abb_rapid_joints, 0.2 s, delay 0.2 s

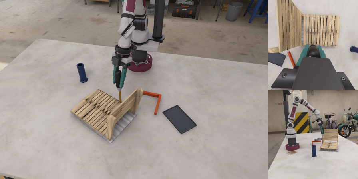R joints -2 13 118 -24 41 29, 387 -22 179, 24 -13 -96, -46 -89 1, 31. Camera 993 191 765, -69 -16 -70, -22 98 -1
MoveAbsJ [-1.7,13.3,118.2,-24.2,40.9,28.8], vmax, fine, tool0;
g_MoveTo 31.0;

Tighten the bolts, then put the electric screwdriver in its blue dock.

MoveAbsJ [1.0,18.0,109.5,-21.2,49.4,19.0], vmax, fine, tool0;
g_MoveTo 0.0;
